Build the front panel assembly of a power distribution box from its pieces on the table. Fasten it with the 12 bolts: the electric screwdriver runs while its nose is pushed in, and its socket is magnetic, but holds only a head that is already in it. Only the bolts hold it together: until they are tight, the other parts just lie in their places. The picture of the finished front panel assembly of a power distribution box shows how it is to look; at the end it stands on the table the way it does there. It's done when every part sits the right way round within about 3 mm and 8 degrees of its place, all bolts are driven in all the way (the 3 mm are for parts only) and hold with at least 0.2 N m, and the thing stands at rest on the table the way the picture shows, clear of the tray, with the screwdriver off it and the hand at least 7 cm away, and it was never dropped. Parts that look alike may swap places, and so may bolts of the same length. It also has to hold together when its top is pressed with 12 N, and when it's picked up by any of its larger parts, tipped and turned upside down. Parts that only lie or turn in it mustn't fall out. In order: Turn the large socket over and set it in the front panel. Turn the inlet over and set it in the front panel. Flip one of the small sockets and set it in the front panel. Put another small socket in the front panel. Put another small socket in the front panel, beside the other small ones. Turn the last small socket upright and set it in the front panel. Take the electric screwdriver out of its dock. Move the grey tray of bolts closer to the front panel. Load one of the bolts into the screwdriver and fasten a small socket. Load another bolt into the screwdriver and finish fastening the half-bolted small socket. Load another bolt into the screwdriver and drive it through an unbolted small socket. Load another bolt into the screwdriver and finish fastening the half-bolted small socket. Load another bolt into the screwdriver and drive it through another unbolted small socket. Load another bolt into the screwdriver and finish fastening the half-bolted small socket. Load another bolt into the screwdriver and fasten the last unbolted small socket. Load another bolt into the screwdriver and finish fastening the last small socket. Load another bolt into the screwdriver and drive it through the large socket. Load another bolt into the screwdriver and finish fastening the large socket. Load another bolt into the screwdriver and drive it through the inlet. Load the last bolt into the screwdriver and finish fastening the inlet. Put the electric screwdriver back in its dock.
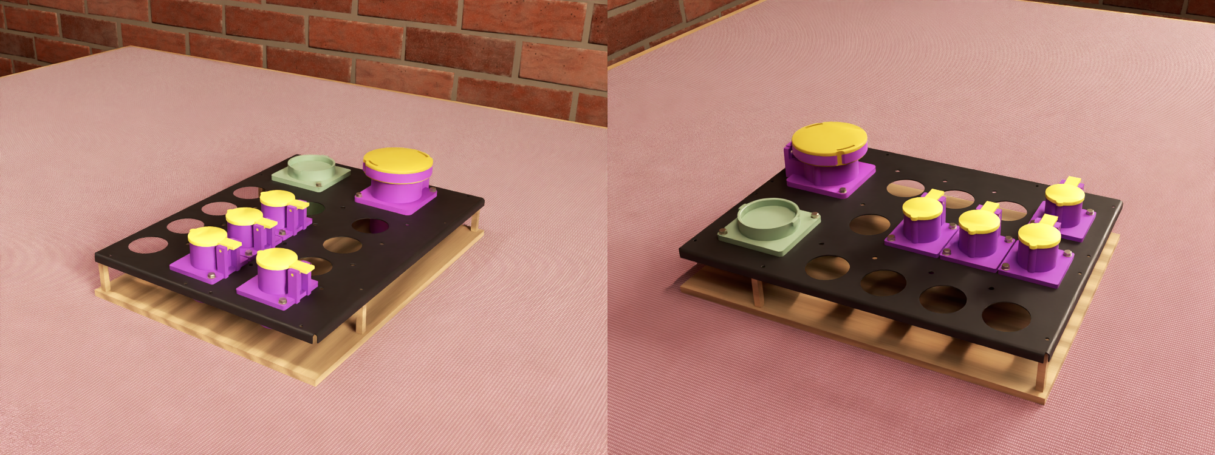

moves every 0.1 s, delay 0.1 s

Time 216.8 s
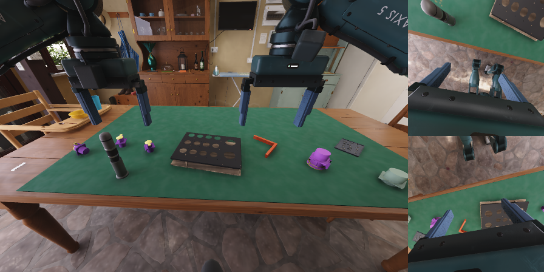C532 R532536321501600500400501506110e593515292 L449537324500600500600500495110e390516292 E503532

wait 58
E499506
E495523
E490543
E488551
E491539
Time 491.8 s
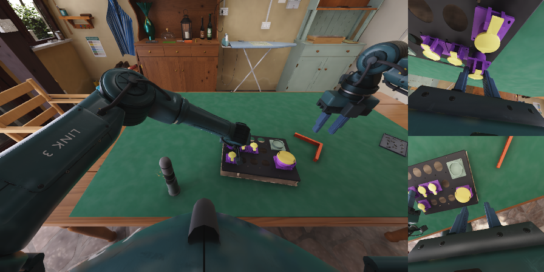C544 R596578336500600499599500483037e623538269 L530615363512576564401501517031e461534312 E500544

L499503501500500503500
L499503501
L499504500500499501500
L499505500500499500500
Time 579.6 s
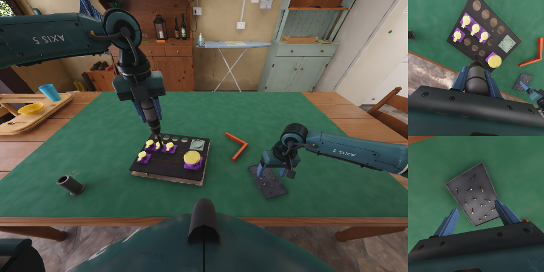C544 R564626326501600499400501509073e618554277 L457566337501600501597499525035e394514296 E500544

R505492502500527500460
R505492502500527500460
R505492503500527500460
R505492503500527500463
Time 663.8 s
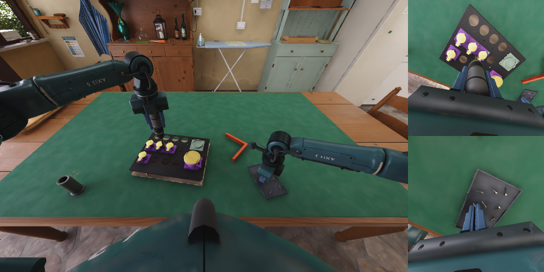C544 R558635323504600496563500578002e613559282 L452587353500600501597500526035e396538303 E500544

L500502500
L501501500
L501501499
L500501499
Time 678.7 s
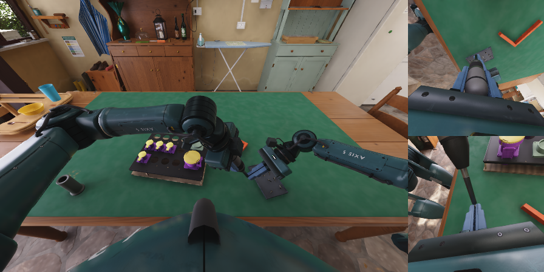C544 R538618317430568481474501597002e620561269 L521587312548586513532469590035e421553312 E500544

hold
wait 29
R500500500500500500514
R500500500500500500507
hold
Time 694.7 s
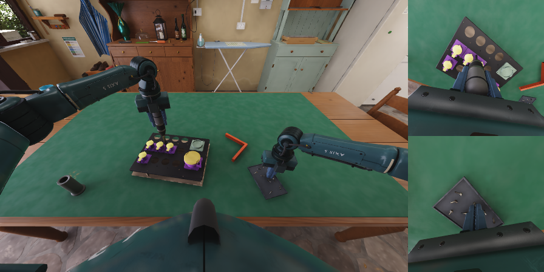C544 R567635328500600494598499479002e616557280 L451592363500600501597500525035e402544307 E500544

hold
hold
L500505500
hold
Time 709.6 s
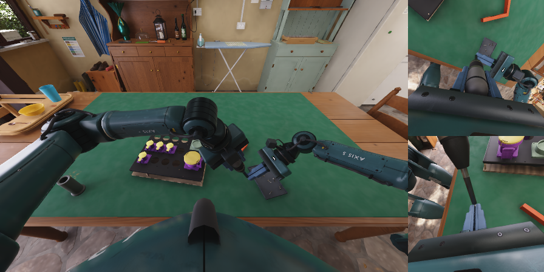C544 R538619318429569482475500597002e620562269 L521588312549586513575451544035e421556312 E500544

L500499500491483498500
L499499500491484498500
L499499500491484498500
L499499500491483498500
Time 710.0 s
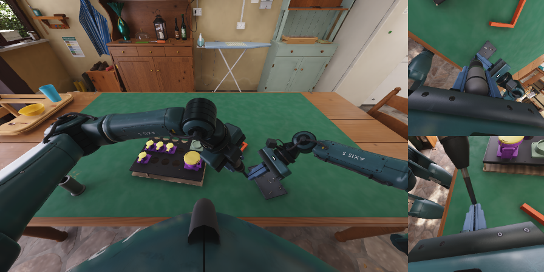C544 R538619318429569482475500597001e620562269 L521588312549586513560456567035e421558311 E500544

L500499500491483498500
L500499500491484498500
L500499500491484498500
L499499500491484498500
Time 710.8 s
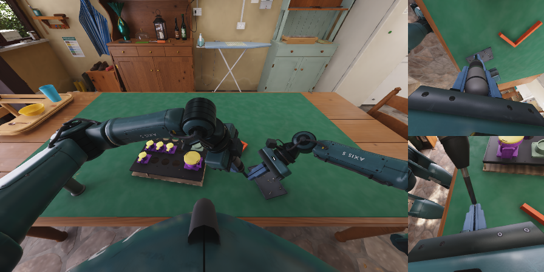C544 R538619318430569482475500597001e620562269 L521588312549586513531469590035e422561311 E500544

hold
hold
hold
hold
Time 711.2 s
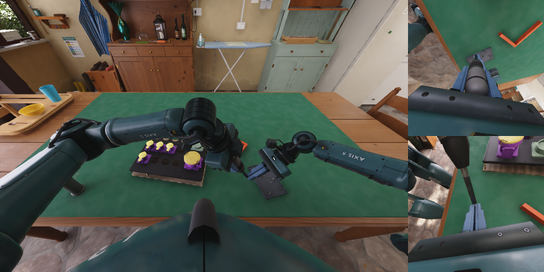C544 R538619318430569482475500597001e620562269 L521588312549586513531469590035e422561311 E500544

hold
hold
hold
hold
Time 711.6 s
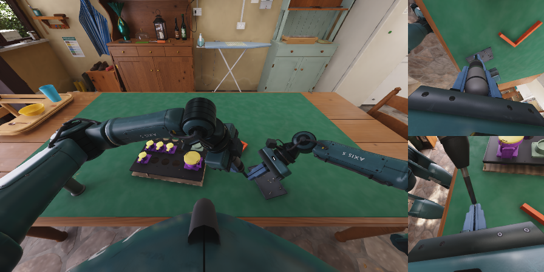C544 R538619318430569482475500597002e620562269 L521588312549586513531469590035e422561311 E500544

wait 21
R500501500500500500515
R500501500500500500507
hold
hold
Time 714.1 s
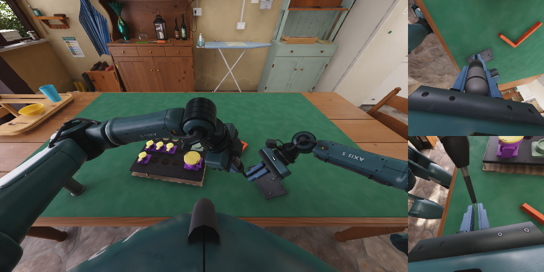C544 R538619318430569482475500597008e620562269 L521588312548587513531469590035e422561311 E500544

hold
R501498500
R503497500
R505497501498502498500 L500498499
R507497501496504496503 L499496499
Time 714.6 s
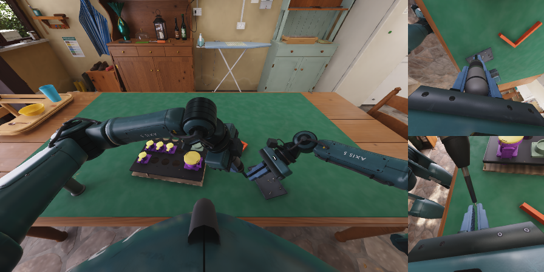C544 R539619318430569482476501597008e621561269 L521588312548587513531469590035e422561311 E500544

R510499502494508493503 L496493500
R513501502492511490497 L491489501501502501500
R514503502489515487500 L485486505502504502500
R515504501487518485500 L480484510502505504500
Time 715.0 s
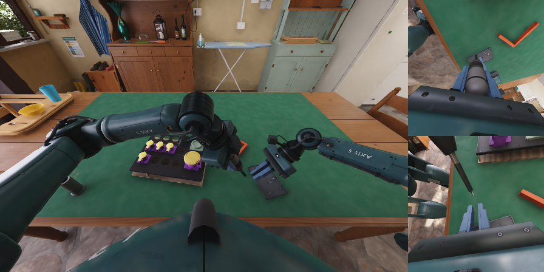C544 R544619319437576484492515599006e621559268 L517584313547587513535468588035e419559311 E500544

R516505501487520484500 L472483515502508506500
R516506502488521484500 L465484519503510507500
R516506502489522484500 L459486522504512508500
R516506502490522484500 L456489524504513510500
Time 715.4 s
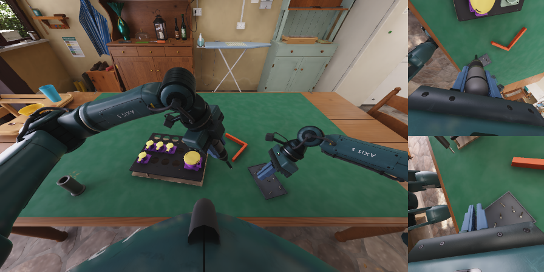C544 R551621319452586486527530592006e622556269 L504578320540591510549469581035e410552309 E500544

R516505502491523484500 L454491526503514510500
R515505502492524485500 L453493527503515510500
R515505502493524485500 L452495527503515510500
R516506501494524485500e499494504 L452498526502514510500
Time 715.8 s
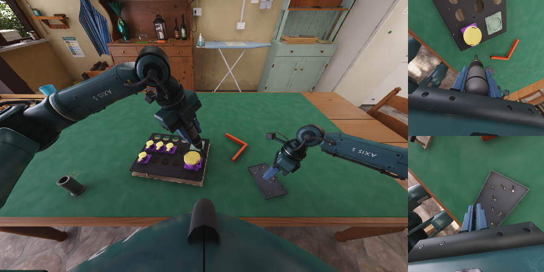C544 R558623320468594489562530572006e622555269 L484575331528596507570475567035e401548306 E500544

R516505501495525485500 L453500527501515509500
R516504502496526485500 L453501527501515509500
R515505501497525486500 L453502526501515509500
R515506501499525486500 L453503525501515510500
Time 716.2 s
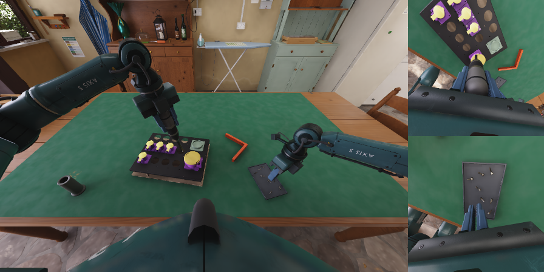C544 R565626320485599492589517542006e621554271 L464576342516599504585485550035e395545302 E500544

R513507501500522488500 L455507524500515509500
R511509502500519490500 L457510523500514508500
R508510501500515492500 L464513519500512507500
R506509500500510494500 L471514514499509506500
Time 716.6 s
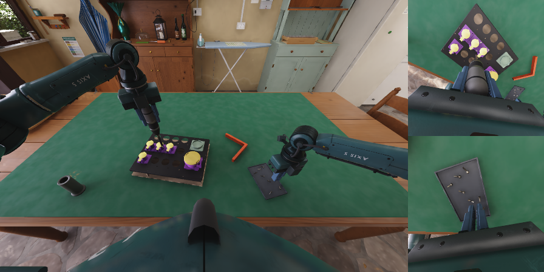C544 R569629321499600494599502515006e621555272 L446581352504600501595495532035e392545300 E500544

R504508500500505497500 L480513509499507504500
R502507500500502499500 L487512505500504503500
L494509503
L499506501
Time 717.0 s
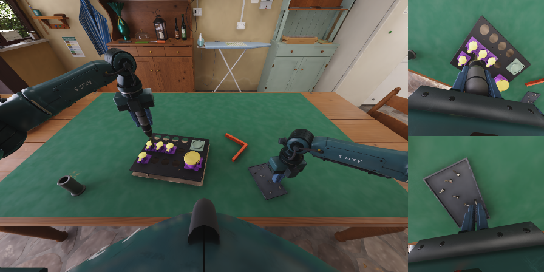C544 R570632321501600494599500510006e620556273 L439586355500600500597500526035e391546299 E500544

R500500500 L501503500
L501501499500501500500
hold
hold
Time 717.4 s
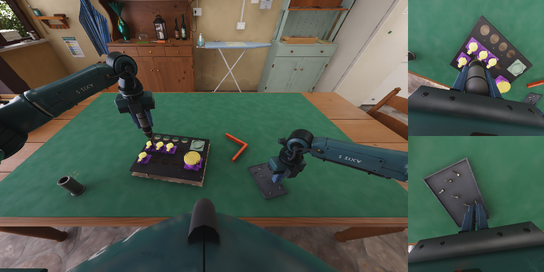C544 R570632321501600494599500511006e620556273 L439587355500600500597500525035e391547299 E500544

hold
hold
hold
hold
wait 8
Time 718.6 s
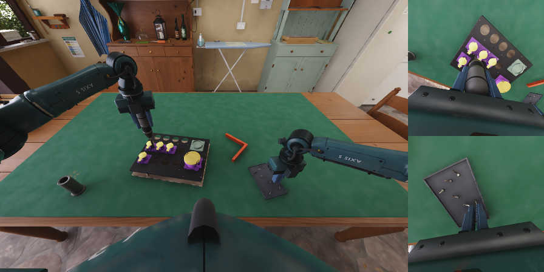C544 R570632321501600494599500511006e620556273 L439587355500600500597500525035e391547299 E500544

hold
R500502500500502500500
R501504500501503500500
R500505500
R500505500500501500500
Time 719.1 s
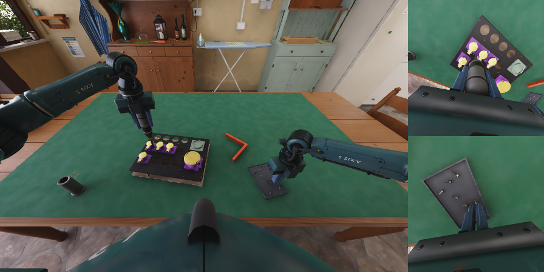C544 R571633321501600495600499508006e620556273 L440587355500600500597500525035e391547299 E500544

R500504500
R501504499
R501503499
R501503500
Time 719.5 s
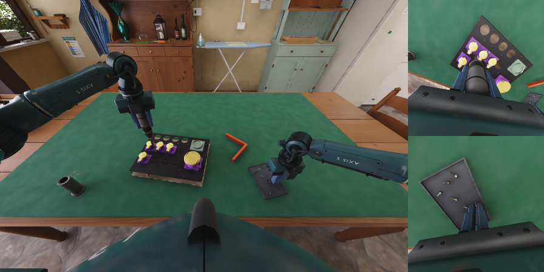C544 R570634321501600494600500508006e620557273 L440587355500600500597500525035e391547299 E500544

hold
R500501500
R500501500
R500502499
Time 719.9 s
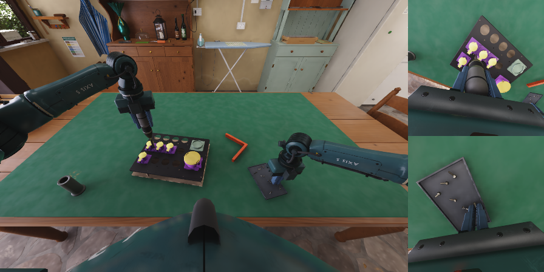C544 R571635321501600495600500508006e620557273 L439587355500600500597500525035e391547299 E500544

R500502499
R500500500
hold
hold
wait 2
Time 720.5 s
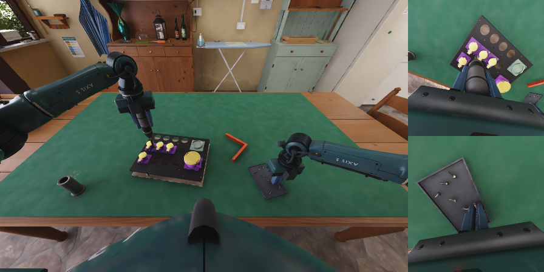C544 R571636321501600495600500508006e620557273 L439587355500600500597500525035e391547299 E500544

hold
R500500499500500500494
hold
hold
hold
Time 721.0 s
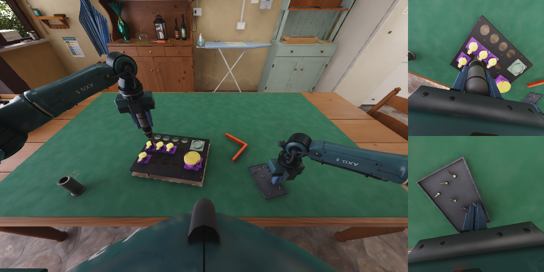C544 R571636321501600495600500508002e620557273 L439587355500600500597500525035e391547299 E500544

hold
hold
hold
hold
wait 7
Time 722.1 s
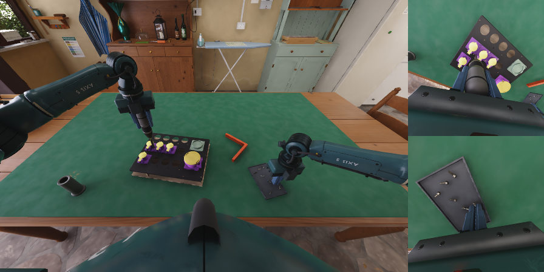C544 R571636320501600495600500508002e620557273 L439587355500600500597500525035e391547299 E500544

hold
hold
hold
hold
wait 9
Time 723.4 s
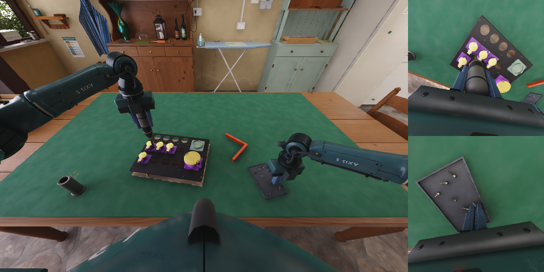C544 R571636320501600495600500508002e620557273 L439587355500600500597500525035e391547299 E500544

hold
L500501500
L501503500
L501504500
L500502500
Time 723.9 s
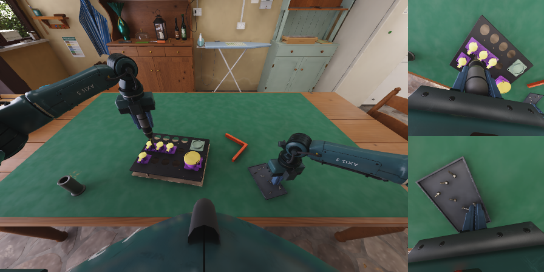C544 R571636320501600495600500508002e620557273 L440589355500600500597500525035e391547299 E500544

L500501500
L500501500
L500501500
L500501500
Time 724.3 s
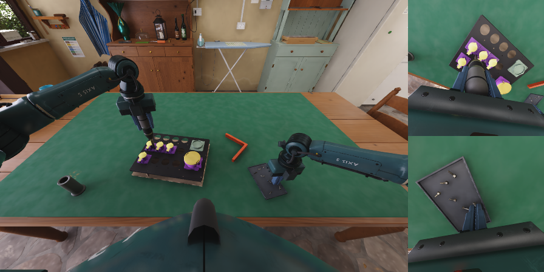C544 R571636320501600495600500508002e620557273 L440590355500600500597500525035e391548299 E500544

hold
L500501500
L500501500
L500501500
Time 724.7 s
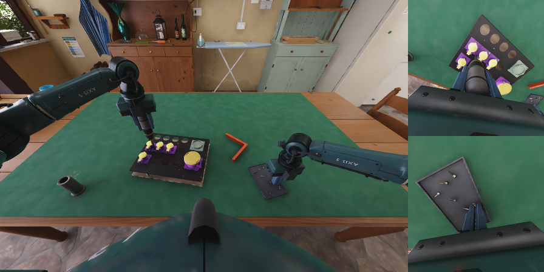C544 R571636320501600495600500508002e620557273 L440591355500600500597500525035e391548299 E500544

L500501500
L500502500
L500502500
L500501500
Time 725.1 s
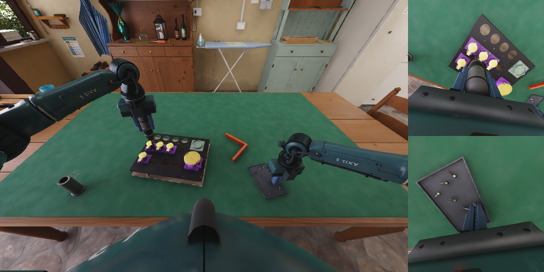C544 R571636320501600495600500508002e620557273 L440592355500600500597500525035e391548299 E500544

L500499500
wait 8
L500501500
L501503500
L501505500
L500506499
L500506499
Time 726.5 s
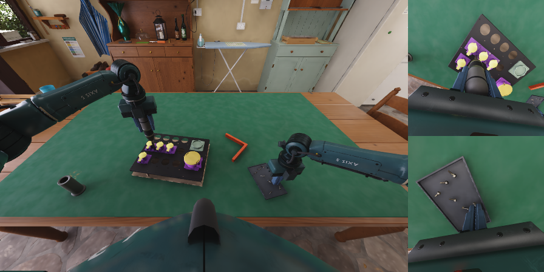C544 R571636321501600495600500508002e620557273 L440592355499600501597500525035e391549299 E500544

hold
hold
hold
hold
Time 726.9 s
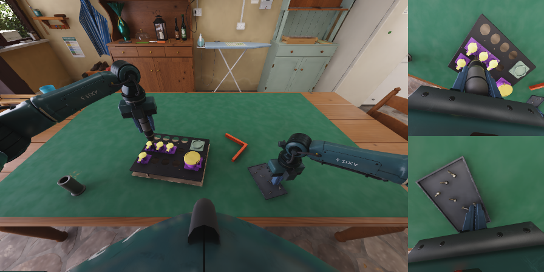C544 R571636321501600495600500508002e620557273 L440592355499600501597500525035e391549299 E500544

L500504500
hold
L500505500
hold
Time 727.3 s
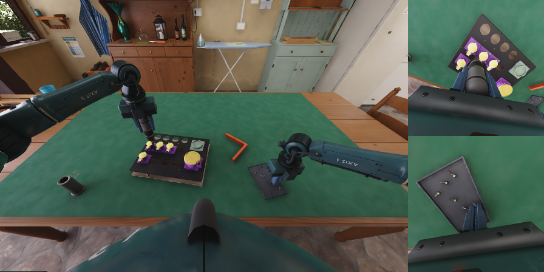C544 R571636321501600495600500508002e620557273 L440593355500600501597500525035e391549299 E500544

hold
hold
L499504500
hold
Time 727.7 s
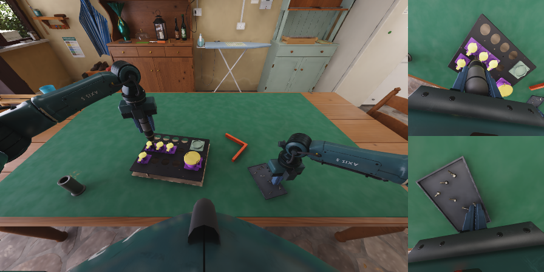C544 R571636321501600495600500508002e620557273 L440593355500600501597500525035e391549299 E500544

L500504500
hold
L500505500
hold
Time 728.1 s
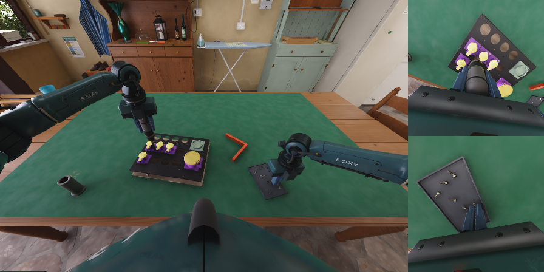C544 R571636321501600495600500508002e620557273 L440593355500600501597500525035e391549299 E500544

hold
hold
L500505500
hold
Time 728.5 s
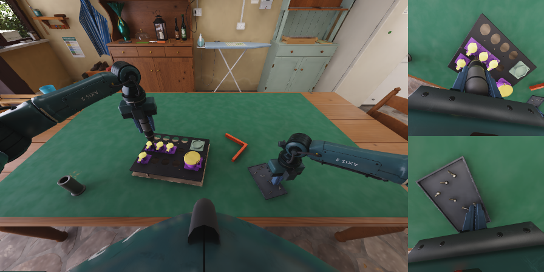C544 R571636321501600495600500508002e620557273 L440593355500600501597500525035e391549299 E500544

hold
hold
hold
hold
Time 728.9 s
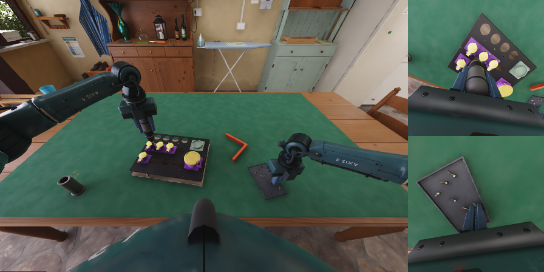C544 R571636321501600495600500508002e620557273 L440593355500600501597500525035e391549299 E500544

hold
L500504499
hold
hold
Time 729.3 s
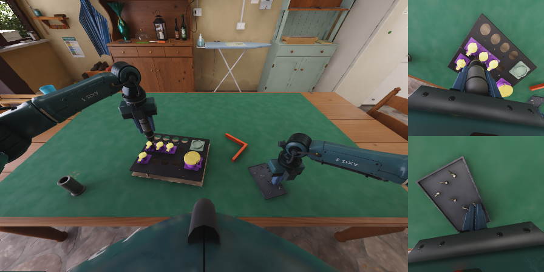C544 R571636321501600495600500508002e620557273 L440593355499600501597500525035e391549299 E500544

hold
hold
L500504500
hold
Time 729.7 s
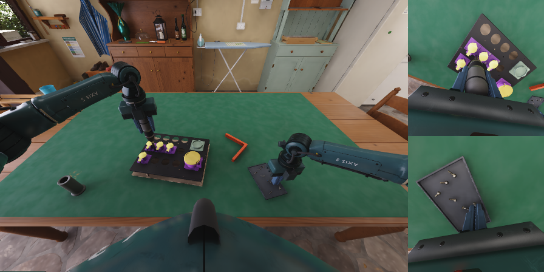C544 R571636321501600495600500508002e620557273 L440593355500600501597500525035e391549299 E500544

hold
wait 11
R500499500 L500503500
R500497500 L500502500
R499494500500498501500 L500499500
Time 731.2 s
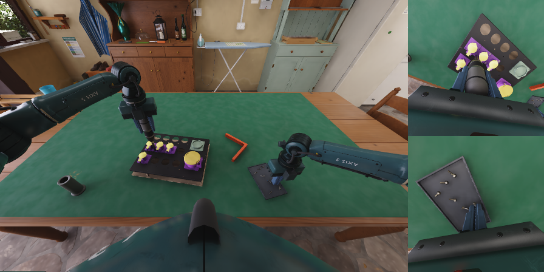C544 R571635320501600495600500508002e620557273 L440593355500600501597500525035e391549299 E500544

R498493500500496502500 L499496500
R495492500500493504500 L500490500
R492490499499489506500 L500481499
R489490498500484508500 L504473497
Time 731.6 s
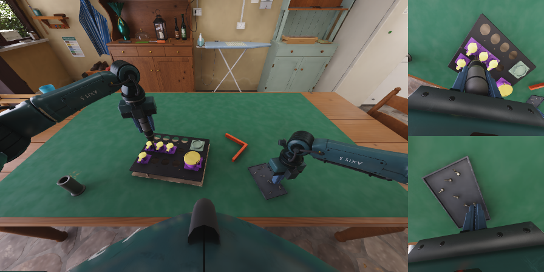C544 R570633320498600494599503513002e620556272 L440592355500600500597500525035e391549299 E500544

R487492498500480511500 L510473494501501499500
R485494498501477512500 L518474491501502497500
R484495498502476513500 L526475486501502496500e503486503
R483495497502476514500 L535479482501502495500e504485504
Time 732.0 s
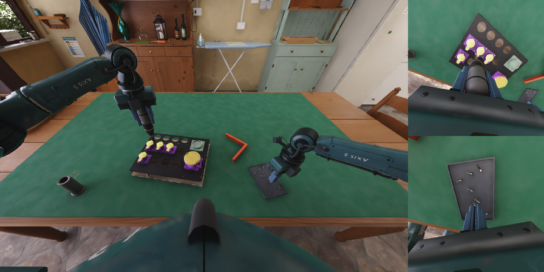C544 R563629320484598492588518544002e621555271 L445580352503600501597497523035e392543300 E500544

R483495498503476514500 L543483477502503494500
R484495499505477514500 L547488474502504493500
R484493499506477515500 L549492474502504492500
R485494498506477515500 L549495474502504493500
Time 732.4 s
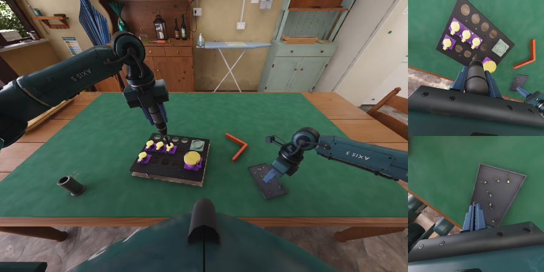C544 R556627319467594489563530572002e621556270 L463574342512599504597488519035e396541303 E500544

R484494497508477514500 L550496475502504493500
R484494497509478515500 L549497476502503493500
R484495497510479515500 L549499475502503492500
R485495498510479515500 L549501474503504492500
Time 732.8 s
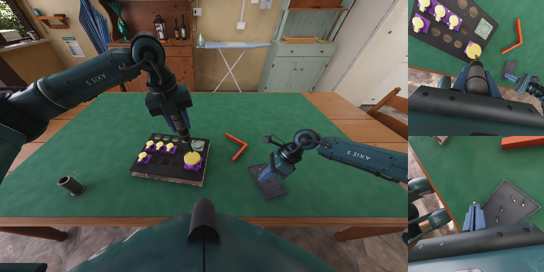C544 R549624318452586486529531591002e621558269 L484573331522597506597478513035e405542308 E500544

R485495498511479515500 L548502473503504493500
R485494499512480515500 L547503473503503493500
R485493499512482515500 L547504474503503493500
R487494499511485514500 L542507477502503494500
